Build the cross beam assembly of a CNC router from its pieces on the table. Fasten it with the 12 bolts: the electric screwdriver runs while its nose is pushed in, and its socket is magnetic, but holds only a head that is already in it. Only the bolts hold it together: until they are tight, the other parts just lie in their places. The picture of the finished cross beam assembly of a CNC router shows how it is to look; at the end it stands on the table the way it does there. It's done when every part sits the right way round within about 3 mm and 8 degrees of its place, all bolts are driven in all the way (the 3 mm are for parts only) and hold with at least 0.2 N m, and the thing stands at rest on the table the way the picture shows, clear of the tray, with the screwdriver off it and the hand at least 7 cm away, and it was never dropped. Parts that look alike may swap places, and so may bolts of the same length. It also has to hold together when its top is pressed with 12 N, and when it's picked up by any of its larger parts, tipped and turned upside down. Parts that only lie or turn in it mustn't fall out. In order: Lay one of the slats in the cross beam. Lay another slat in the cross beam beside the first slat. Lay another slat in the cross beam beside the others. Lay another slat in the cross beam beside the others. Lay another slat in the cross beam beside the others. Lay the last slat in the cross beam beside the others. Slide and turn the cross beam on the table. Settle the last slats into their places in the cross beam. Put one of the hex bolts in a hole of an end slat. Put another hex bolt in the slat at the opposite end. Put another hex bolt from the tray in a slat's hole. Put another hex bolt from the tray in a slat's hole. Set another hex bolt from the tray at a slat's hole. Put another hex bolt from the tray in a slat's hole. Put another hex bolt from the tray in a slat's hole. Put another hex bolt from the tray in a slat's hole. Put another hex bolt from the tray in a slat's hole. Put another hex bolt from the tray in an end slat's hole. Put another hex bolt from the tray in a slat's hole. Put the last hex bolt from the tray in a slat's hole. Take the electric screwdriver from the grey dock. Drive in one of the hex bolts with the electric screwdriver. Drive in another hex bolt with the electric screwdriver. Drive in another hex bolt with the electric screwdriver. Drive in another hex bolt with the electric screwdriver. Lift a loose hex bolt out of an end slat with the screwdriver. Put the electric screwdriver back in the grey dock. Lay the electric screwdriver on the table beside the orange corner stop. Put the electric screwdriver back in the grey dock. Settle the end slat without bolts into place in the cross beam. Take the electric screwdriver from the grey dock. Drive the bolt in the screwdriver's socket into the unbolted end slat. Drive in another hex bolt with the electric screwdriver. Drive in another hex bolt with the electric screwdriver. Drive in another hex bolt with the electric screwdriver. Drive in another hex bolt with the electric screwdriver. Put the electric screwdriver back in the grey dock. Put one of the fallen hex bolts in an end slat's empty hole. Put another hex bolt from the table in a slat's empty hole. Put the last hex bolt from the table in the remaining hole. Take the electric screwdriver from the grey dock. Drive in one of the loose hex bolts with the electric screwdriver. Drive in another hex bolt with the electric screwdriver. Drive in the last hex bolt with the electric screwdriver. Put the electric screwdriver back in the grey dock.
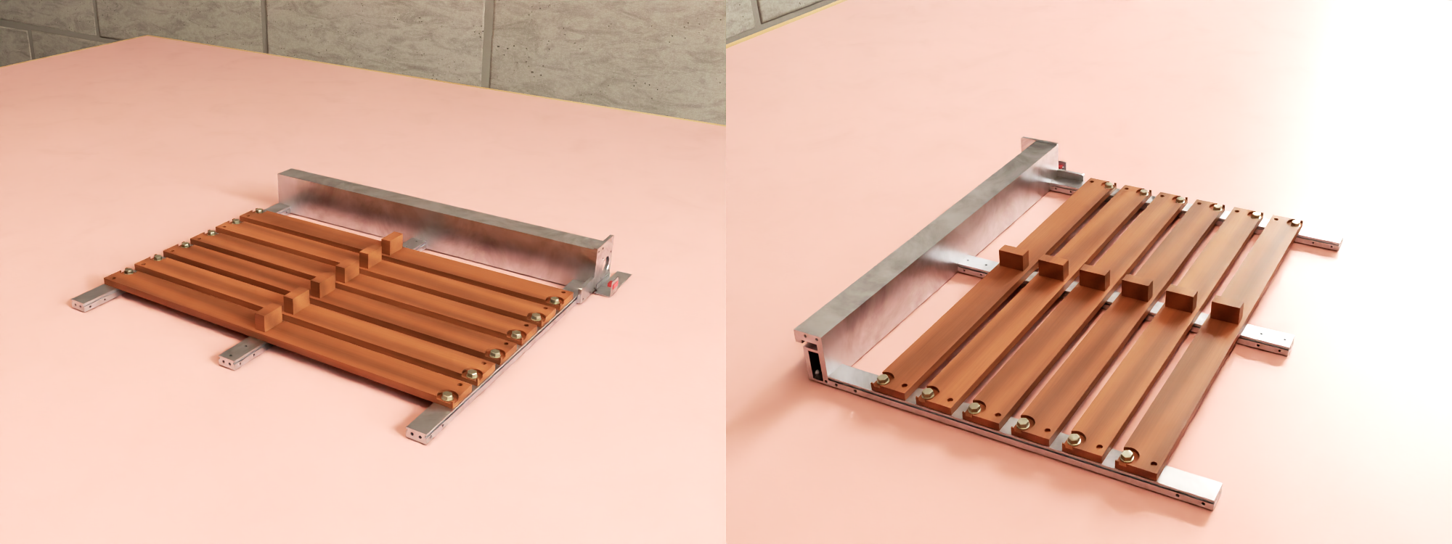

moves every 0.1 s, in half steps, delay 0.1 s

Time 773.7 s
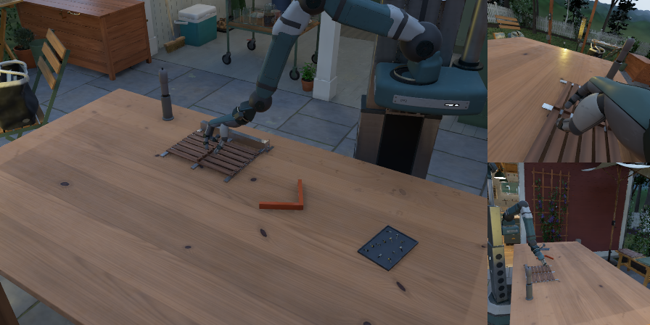C534 R471700579467587464421496561014t515526624i515568625m507544574e549577579

Rt499492502i499510502
Rt499479503i499522502
Rt500471500i500529499
Rt501471497i501527496
hold
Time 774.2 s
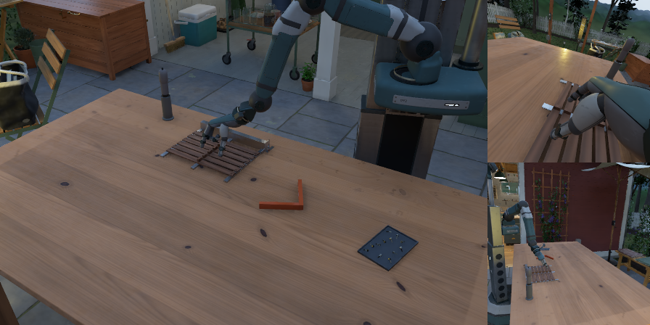C534 R471700579467587464421496561051t515503626i514594627m507544574e549577579

hold
Rt500496499
hold
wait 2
R500488500t500513501i500484500
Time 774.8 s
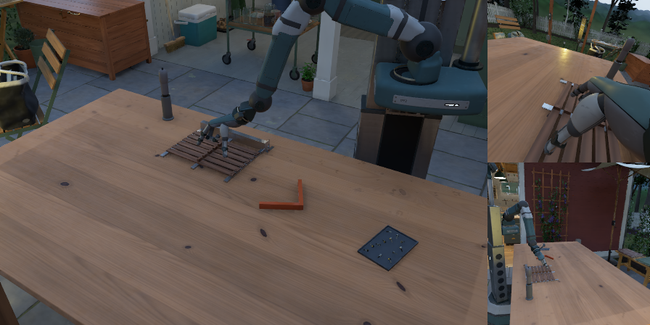C534 R471700579467587464421496561072t515487623i515605624m507544574e549577579

R501470497i500482498
R501454481500496500500t500512501i500485494
R500448454502490499500t500507499i501486483
R501460429502484499500t500503498i501489486
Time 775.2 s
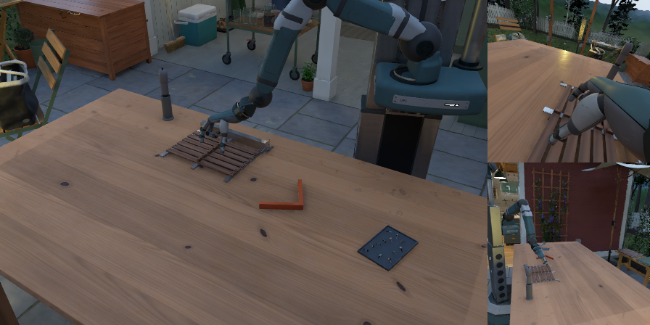C534 R472694577468587463420495560049t515501626i515587622m507544574e551572578

R501480409502482499500t500507493i501490491
R505496400502480499500t500511485i501491498
R508500393504478498500t500511484i501488500
R513502393504478498500t500509488i501489500
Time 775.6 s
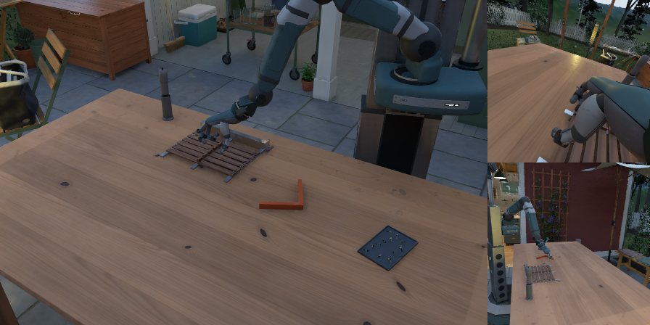C534 R472689559473588461413495549033t516510618i517572608m507544574e553567570

R517500396502478499500t501509495i501495500
R520500398502478499500t501510498i500496500
R523500399502478499500t501511500i500498500
R526498397502478499500t501510500
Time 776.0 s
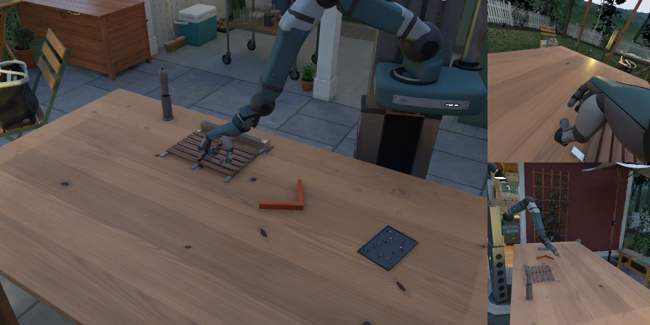C534 R476689537481589459406495533016t516522607i518563608m507544574e554567559

R529498398502478499500t500499499i500498499m500500499
R534500398504478498500t500499498i501496498m500500497
R539500399504478498500t500499499i501496498
R544500401503476501500m500500497
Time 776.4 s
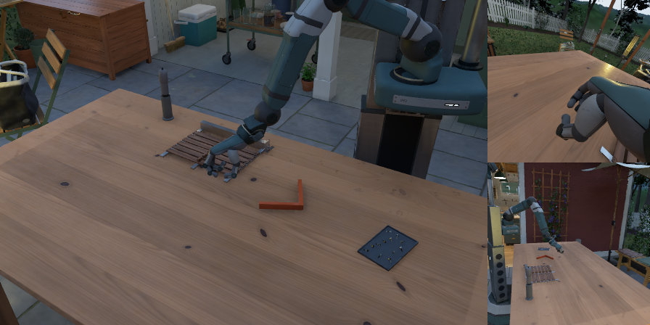C534 R483689513489591459401495515009t517528605i518559607m507544572e558567546

R548498404503476501500t500502500m500500497
R551498404504478498500m500500497
R553500408504478498500t501502499m500500497
R555500409503476501500m500500497
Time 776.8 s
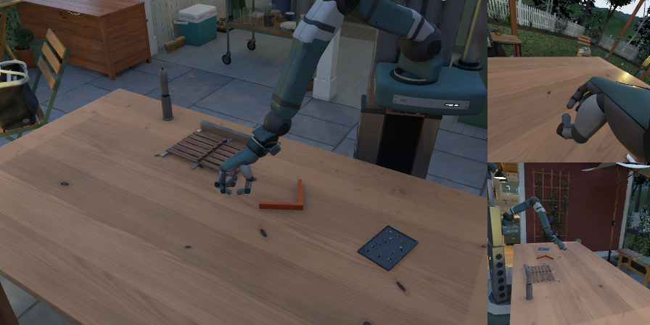C534 R494689493497592461400495498005t517530605i519557606m507544569e562566536

R558496410503476501500m500500497
R560496413503478501500t500502502i499504502m499500506
R563498418504478500500m499500506
R567498421504476500500m500500503
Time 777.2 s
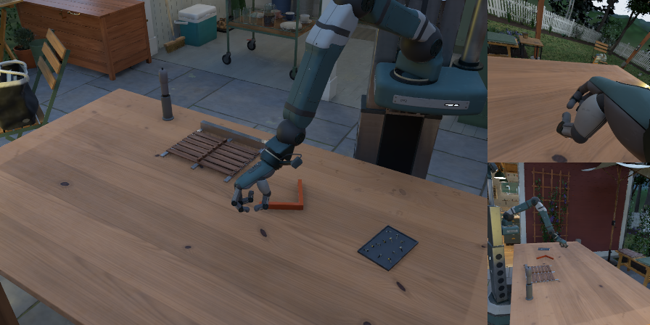C534 R505689477502593463402495483004t518531605i519558606m507544567e567566529

R569496422503476501500m500500502
R574498422503478501500m500500502
R578502426503478501500
R582504429503476501500m500500502
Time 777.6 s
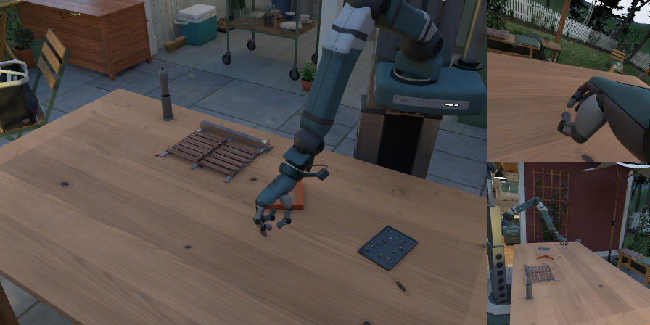C534 R520689460507594467406495466004t518533607i518561608m506543572e574565521

R583504430504476500500
R585502434504476500500
R588500439504476503500
R590498443503476501500
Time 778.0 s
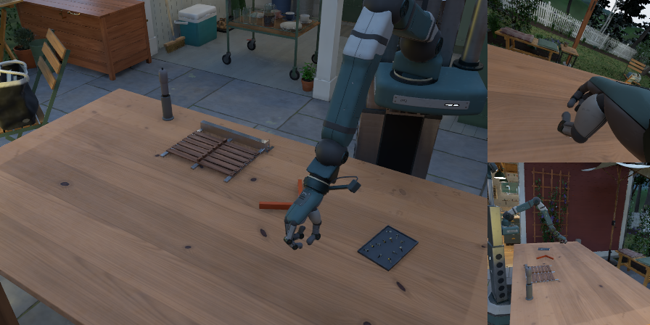C534 R537689446512595472414496449004t518533607i518561608m506543574e582566513

R591498446503478501500
R592498448503478501500
R595498449503476501500
R599496451501476502500
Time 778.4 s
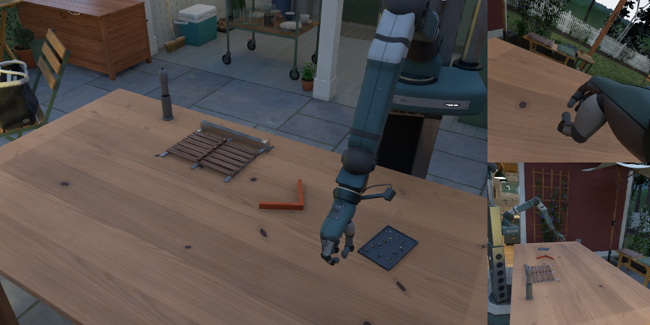C534 R556689435515596476424496435004t518533607i518561608m506543574e591565507

R601498455501476502500
R602500461503476501500
R602500466503476501500
R602498470503476501500
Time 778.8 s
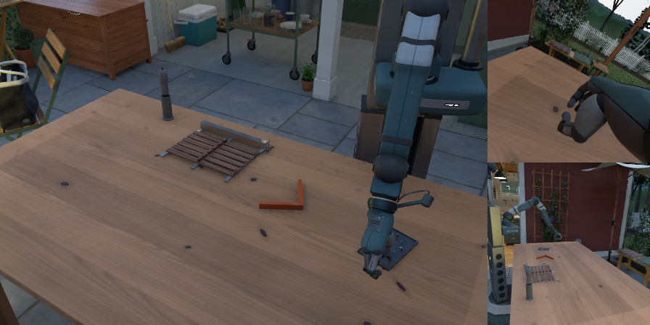C534 R578689425517597481437496423004t518533607i518561608m506543574e601565503

R602500475503478501500
R601502477501478502500
R605502480501478502500
R605502484501476502500
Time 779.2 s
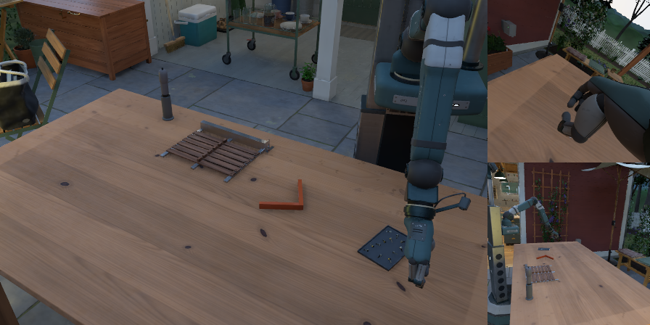C534 R599689420518597486451497413004t518533607i518561608m506543574e611565499

R605500489502478504500
R605498493503478501500
R607498497501478502500
R606500499501478502500
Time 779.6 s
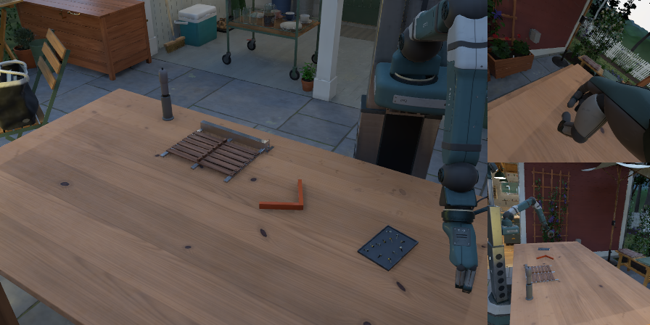C534 R621689418518598491467497406004t518533607i518561608m506543574e622565498

R607502501501478502500
R608502506501478502500
R609500512501478502500
R607500517501480502500
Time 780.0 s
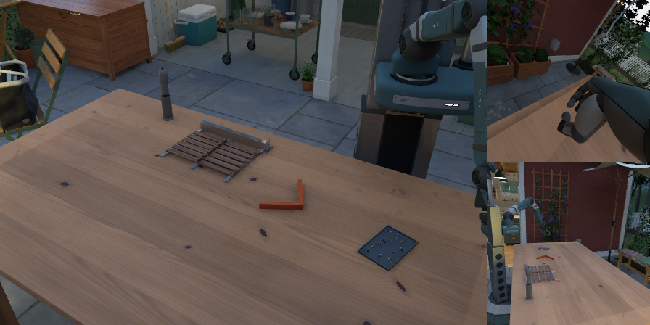C534 R644690418518598494483497401004t518533607i518561608m506543574e633565498

R603500519500480500500
R601500523500480500500
R602500529500480500500
R600500535502480499500
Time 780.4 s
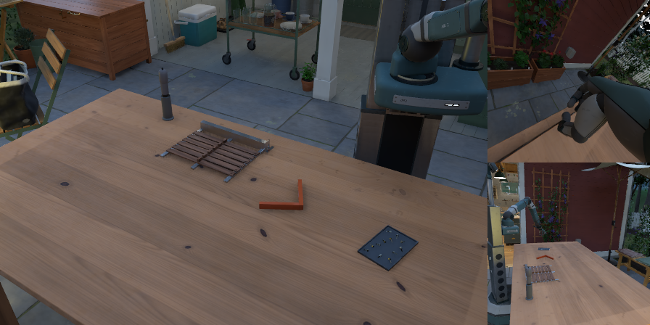C534 R666690422517598498499498400004t518533607i518561608m506543574e643565499

R600500537502482499500
R600500537499482498500
R598500538499482498500
R586512538500482500500
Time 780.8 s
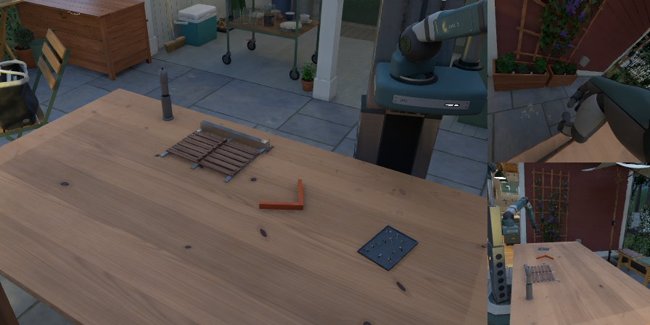C534 R687690430518598500514498401004t518533607i518561608m506543574e654565502

R569530535500486500500
R546546527500490500500
R524552514
R507538505
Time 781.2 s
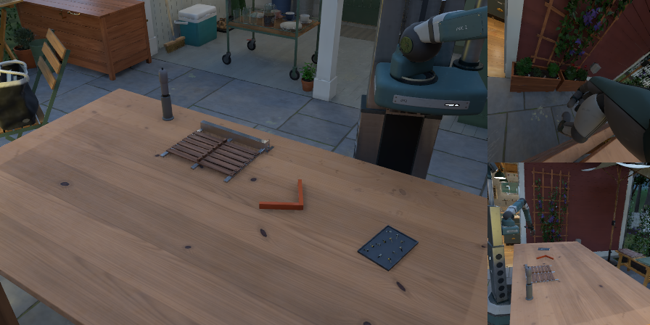C534 R702696437517599502524498403004t518533607i518561608m506543574e662569503

R502518504
hold
R500500500
hold
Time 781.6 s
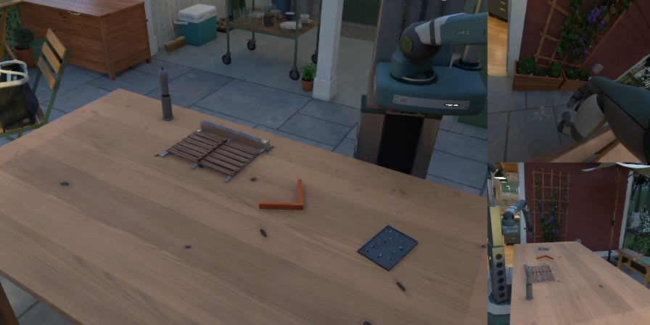C534 R703701438517598502525498403004t518533607i518561608m506543574e664573502

hold
B496500500
B485500500
B472500500
B460500500
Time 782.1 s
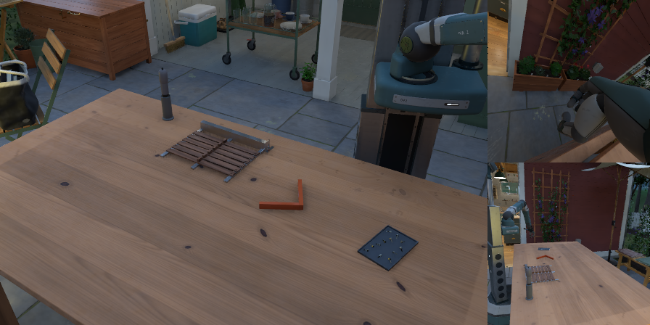C534 R703701440517598503525498403004t518533607i518561608m506543574e664573504

B449500500
B442500499
B439500499
B438500499
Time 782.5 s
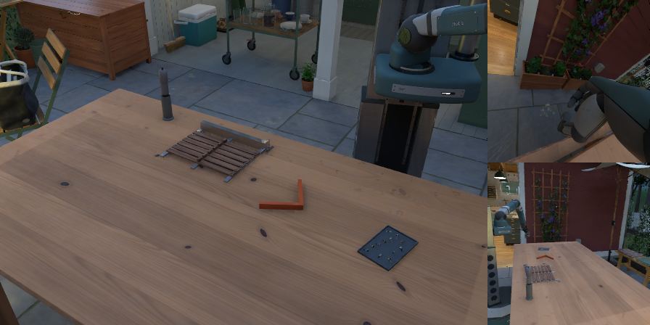C534 R709701464517598502525498403004t518533607i518561608m506543574e670573531

B440500500
B446500500
B454500500
B465500500
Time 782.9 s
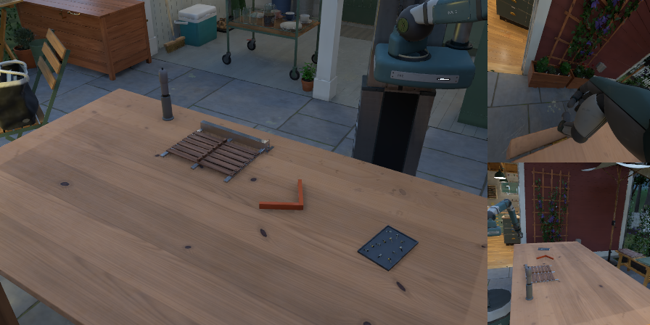C534 R714701486517598502525498403004t518533607i518561608m506543574e675573550

B478500500
B491500499
R495502496502502499500 B500500494
R484502491502504499500 B504500484
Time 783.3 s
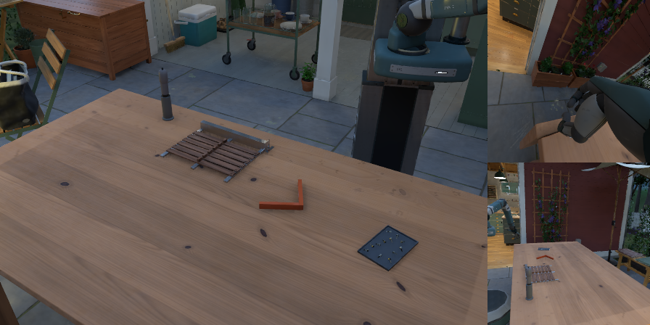C534 R716701496517598502524498403004t518533607i518561608m506543574e677573560

R469500485500506500500 B506500472
R457498483500508500500 B507500461
R449500482500510500500 B509500451
R449500485500510500500 B511499442
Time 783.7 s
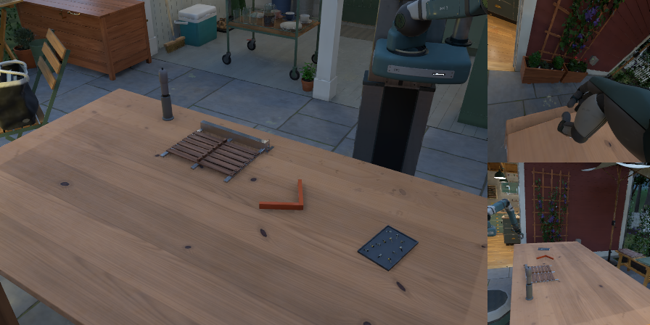C534 R698701486518598500512498401004t518533607i518561608m506543574e667573555

R450500488500508500500 B513499435
R457500491500506500500 B514499430
R464500497500506500500 B515499426
R472500499500504500500 B515499423
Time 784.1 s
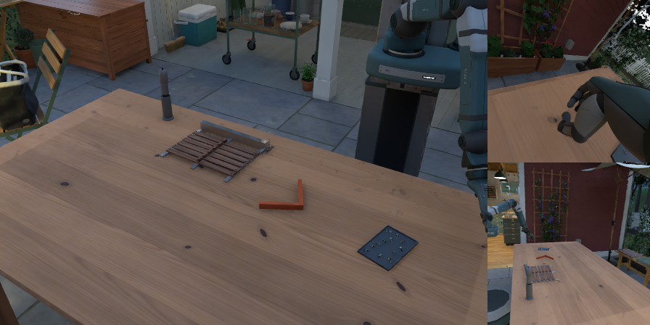C534 R654701473517598496487498401004t518533607i518561608m506543574e642573546

R478500501500504500500 B515499421
R485500501 B515499422
R496500502 B515499426
R506498499500498500500 B514499430
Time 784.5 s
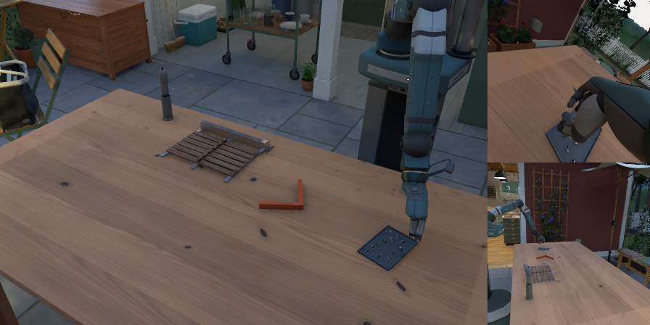C534 R602701471515598491458498409004t518533607i518561608m506543574e608573544

R516498496500496500500 B512499436
R524498494500496500500 B511499444
R532500492500494500500 B509500453
R538500486500492500500 B507500464
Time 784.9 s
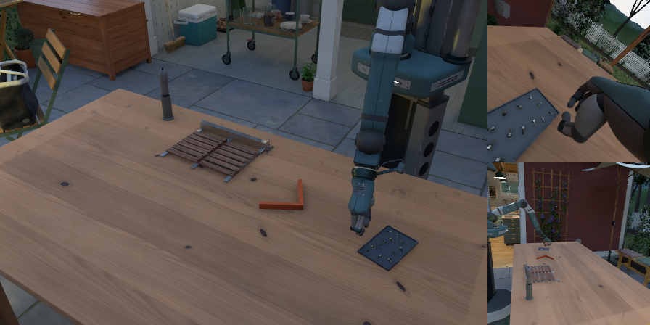C534 R575701475514598489445498416004t518533607i518561608m506543574e595573546

R545500483500492500500 B505500474
R547498482500492500500 B503500484
R549500481500490500500
R547500482498490501500
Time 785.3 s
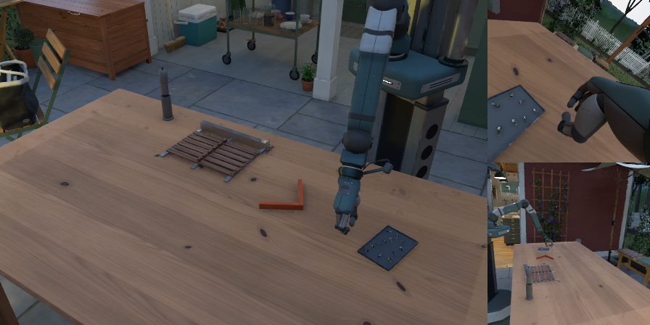C534 R569701475514598489443499418004t518533607i518561608m506543574e591573547

R538500486
R523500492500496500500
R512500496
hold
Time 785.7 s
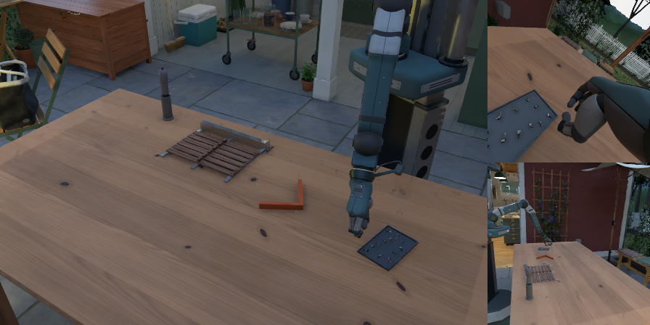C534 R576701472514598489448498415004t518533607i518561608m506543574e595573545

hold
hold
hold
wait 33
R508500498500498500500
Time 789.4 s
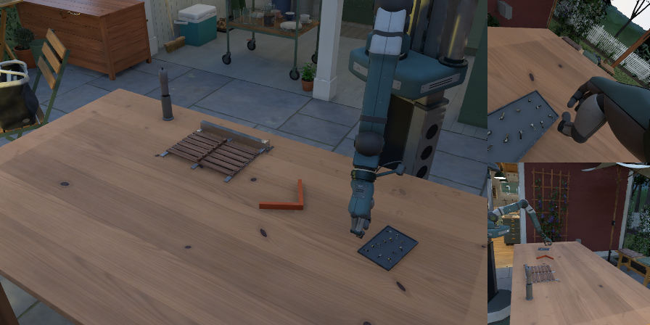C534 R577701472514598489448498414004t518533607i518561608m506543574e595573545

R526502493500496500500
R543504488500492500500
R559504484500488500500
R561510483500488500500
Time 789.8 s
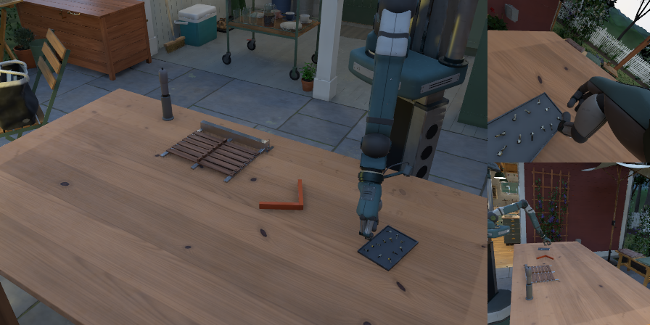C534 R584702470514598490452498412004t518533607i518561608m506543574e597574544

R552522488500490500500
R536528494500494500500
R517530498
R506522499
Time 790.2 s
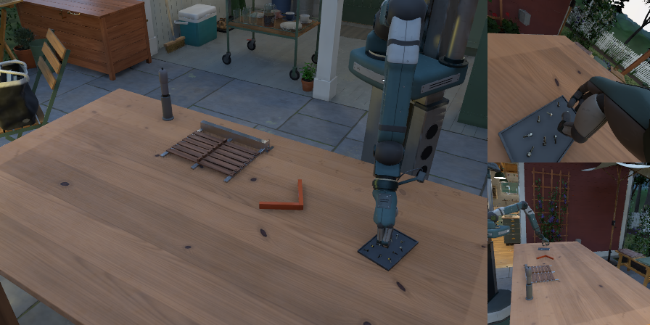C534 R593706468515598491458498409004t518533607i518561608m506543574e603577541

hold
hold
R500500500
hold
R500500500500500500500
